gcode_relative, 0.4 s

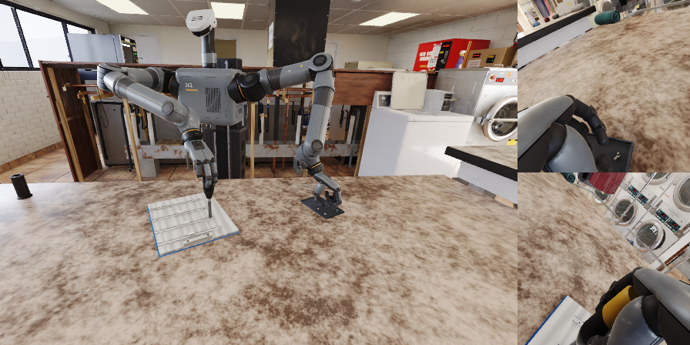R 495 186 914, 1 5 -100, 69 72 4, 27, tips 17 27 123, 26 70 125, 6 70 124, -14 42 56. L 329 582 785, 27 -3 -96, -7 -100 1, 1, tips 18 -34 107, 25 -59 109, 6 -44 75, -13 -40 66. Base. Camera 1150 526 1245, -90 -23 -38, -26 97 2

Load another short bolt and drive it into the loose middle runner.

T1 G91 G1 X2.4 Y0.8 Z0.2 A0.0 B0.0 C0.0 S11.3
T2 G91 G1 X0.0 Y0.0 Z0.0 A0.0 B0.0 C0.0 S1.4
